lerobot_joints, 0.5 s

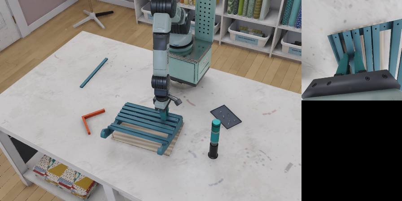R joints -15 43 2 115 1 21 98, 411 102 111, 0 4 -100, 99 12 0, 18. Camera 1338 677 1272, -59 -41 -69, -51 85 -7
{"j1.pos": -14.8, "j2.pos": 43.0, "j3.pos": 2.4, "j4.pos": 115.3, "j5.pos": 1.3, "j6.pos": 21.4, "j7.pos": 98.3, "grip.pos": 19}

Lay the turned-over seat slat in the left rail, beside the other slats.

{"j1.pos": -14.9, "j2.pos": 43.7, "j3.pos": 2.3, "j4.pos": 115.2, "j5.pos": 1.3, "j6.pos": 20.9, "j7.pos": 98.3, "grip.pos": 0}
